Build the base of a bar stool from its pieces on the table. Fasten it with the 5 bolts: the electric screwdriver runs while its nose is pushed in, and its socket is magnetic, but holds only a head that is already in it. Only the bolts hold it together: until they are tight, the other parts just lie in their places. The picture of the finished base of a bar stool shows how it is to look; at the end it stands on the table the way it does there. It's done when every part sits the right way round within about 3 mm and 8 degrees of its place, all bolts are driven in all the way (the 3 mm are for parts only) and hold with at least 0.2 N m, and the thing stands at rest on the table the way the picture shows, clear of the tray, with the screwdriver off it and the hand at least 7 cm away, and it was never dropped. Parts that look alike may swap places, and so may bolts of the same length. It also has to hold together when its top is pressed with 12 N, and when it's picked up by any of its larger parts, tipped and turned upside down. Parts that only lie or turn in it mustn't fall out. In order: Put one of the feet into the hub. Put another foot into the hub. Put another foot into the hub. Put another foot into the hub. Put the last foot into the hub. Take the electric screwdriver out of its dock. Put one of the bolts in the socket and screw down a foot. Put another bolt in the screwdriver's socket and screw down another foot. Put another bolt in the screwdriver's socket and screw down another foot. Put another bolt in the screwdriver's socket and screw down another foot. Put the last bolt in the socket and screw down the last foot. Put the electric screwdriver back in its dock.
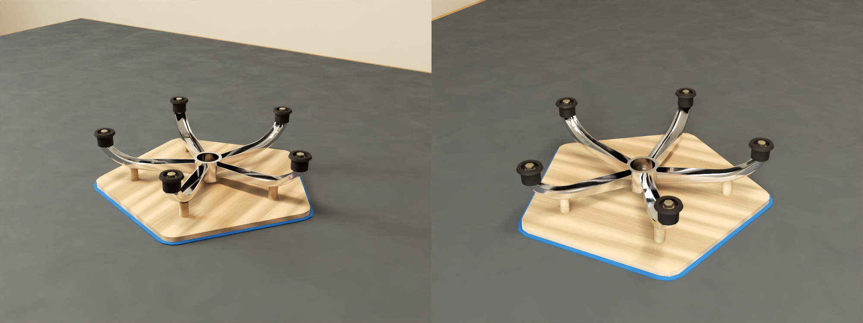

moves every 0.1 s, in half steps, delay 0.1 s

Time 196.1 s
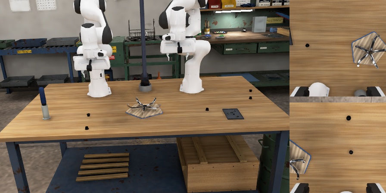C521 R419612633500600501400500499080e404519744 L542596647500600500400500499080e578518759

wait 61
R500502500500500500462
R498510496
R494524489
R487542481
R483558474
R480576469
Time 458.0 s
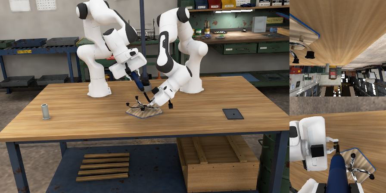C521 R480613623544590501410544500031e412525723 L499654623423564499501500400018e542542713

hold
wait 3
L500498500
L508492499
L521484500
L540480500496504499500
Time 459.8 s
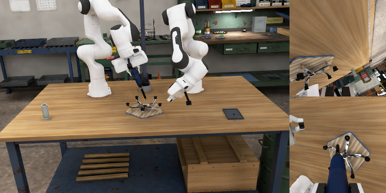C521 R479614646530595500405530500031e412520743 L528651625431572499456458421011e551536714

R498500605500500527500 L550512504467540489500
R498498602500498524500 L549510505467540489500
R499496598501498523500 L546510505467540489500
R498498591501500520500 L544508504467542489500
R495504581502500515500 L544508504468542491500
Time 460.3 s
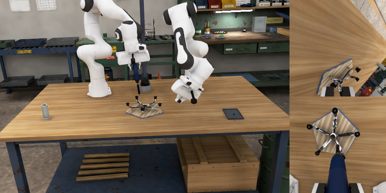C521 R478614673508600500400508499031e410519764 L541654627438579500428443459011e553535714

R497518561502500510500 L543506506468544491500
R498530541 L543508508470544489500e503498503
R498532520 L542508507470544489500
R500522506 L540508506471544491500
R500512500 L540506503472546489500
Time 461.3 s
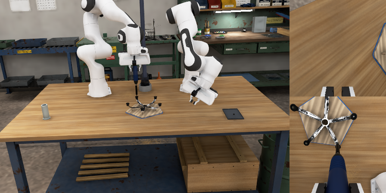C521 R477621687500600501400500500031e409521772 L563659630453588500426461556011e558534713

L537512506477550490500
L539510505478550489500
L540510503479550490500
L541508502479550490500
L541508504479550490500e502502494
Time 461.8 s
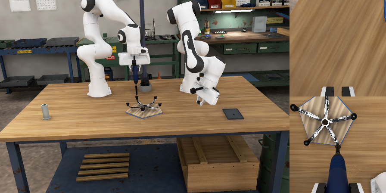C521 R477621687500600501400500500031e409521772 L573661631462592500458483589011e559534712

L537506506482550490500
L540508506484550488500
L543506506482550490500
L543506506484552491500
L544508504485552490500
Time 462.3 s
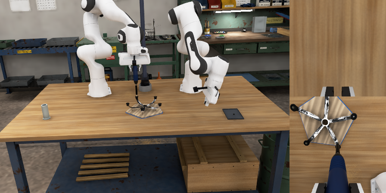C521 R477621687500600501400500500031e409521772 L584663633471596500504501600011e561534711

L541510504486552488500e504506490
L543510503488552489500
L544508501489552491500
L547506501489552491500
L546506503489552491500
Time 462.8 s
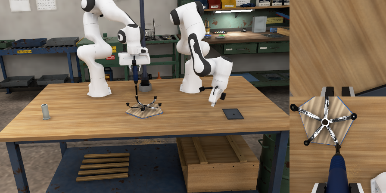C521 R477621687500600501400500500031e409521772 L595665634479598500551511586011e564535708

L549506505491552489500e508504491
L550508507492550491500
L547510507494550489500
R500498500 L552510508494550489500
L550510509495552490500e543498493
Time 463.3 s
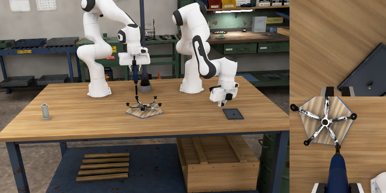C521 R477621687500600501400500500031e409521772 L608667635488599500585510551011e567536706

L553512509497546492500e581490499
L549514508497542492500e604488506
L544518507498538493500e601494509
L542522507497536495500e591504505
R500498500 L536526505495532496500e577510501
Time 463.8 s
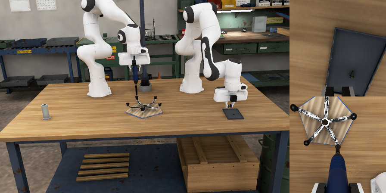C521 R477621687500600500400500500031e409521772 L621671638497600501599503511011e586535705

L527526502497526497500
L518526500498518499500e543516493
L511524499
L506520500
hold
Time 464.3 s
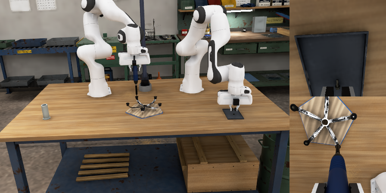C521 R477621687500600501400500500031e409521772 L628678638500600500599500490011e600538704

hold
hold
hold
hold
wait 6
R499498504
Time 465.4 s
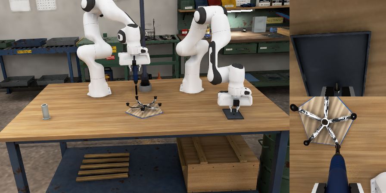C521 R477621687500600501400500500031e409521772 L627679638500600500600500490011e601539704

R501498508
R499500513
R501500514
R499500513
R499502510
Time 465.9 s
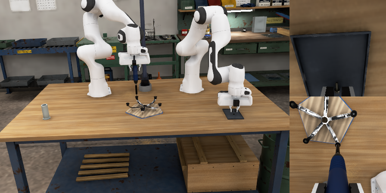C521 R477621690500600500400500500031e408521774 L627679638500600500600500490011e601539704

R499506504
R500508500
R500508500
R500506503
R500506503
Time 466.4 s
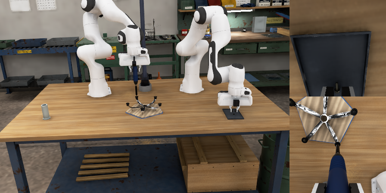C521 R477623691500600501400500500031e408521774 L627679638500600500600500490011e601539704

R500506500
hold
hold
R499504502
hold
hold
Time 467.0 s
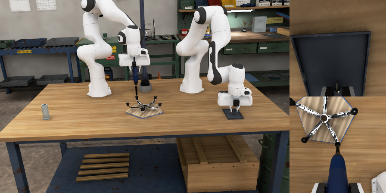C521 R477624691500600501400500500031e408521773 L627679638500600500600500490011e601539704

R500500500
R500494500
R501490498
R501490498
hold
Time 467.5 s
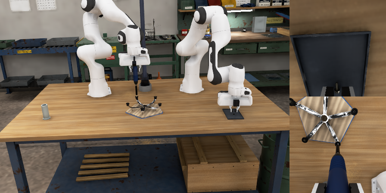C521 R477623691500600501400500500031e408521774 L627679638500600500600500490011e601539704

R498502499
R498506499
R500510500
R500506503
R499502502
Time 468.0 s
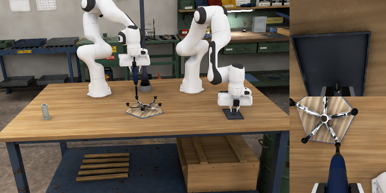C521 R477624690500600501400500500031e408521773 L627679638500600500600500490011e601539704

hold
R500500500
hold
hold
hold
R500498497
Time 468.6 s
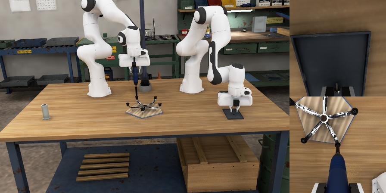C521 R477625691500600501400500500031e408521773 L627679638500600500600500490011e601539704

R500500497
R500502497
R500504500
R500504500
R501502498499500502500
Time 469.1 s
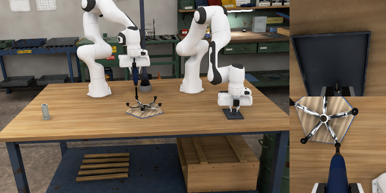C521 R477626690500600501400500500031e409521772 L627679638500600500600500490011e601539704

hold
hold
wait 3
R499504502
R499506502
R499508502
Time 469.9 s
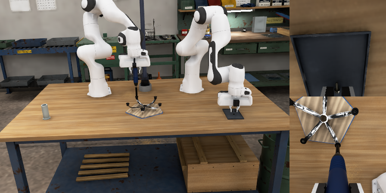C521 R477626690500600501400500500031e409521771 L627679638500600500600500490011e601539704

R497506500
R497506500
R497508500
hold
hold
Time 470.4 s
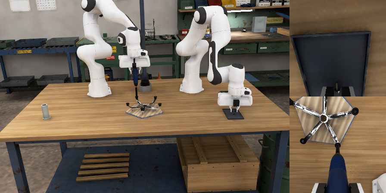C521 R477626690500600501400500500031e409521771 L627679638500600500600500490011e601539704

hold
hold
hold
hold
R499508502
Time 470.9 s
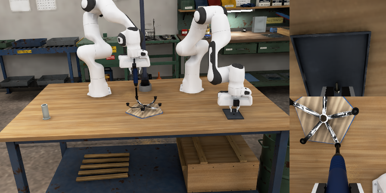C521 R477626690500600501400500500031e409521771 L627679638500600500600500490011e601539704

hold
hold
R497508500 L500502500
L499506502e508502499
R497508500 L499510502
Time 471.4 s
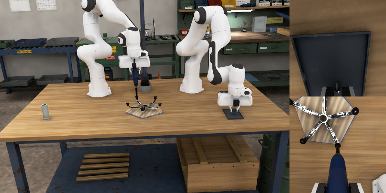C521 R477627690500600501400500500031e409521771 L627679638500600500600500490011e601539704

R499508502 L499512502
L497512500e511506496
R499510502 L499512502
hold
R497508500 L498504499e511502502
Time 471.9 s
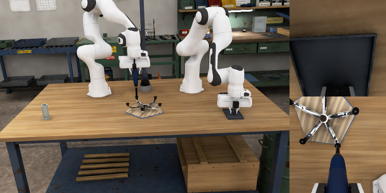C521 R477627690500600501400500500031e409520771 L627682638500600500600500490011e603541703

L501502498
R497508500
L498502499e511502502
R499510502
L503502500e513502503
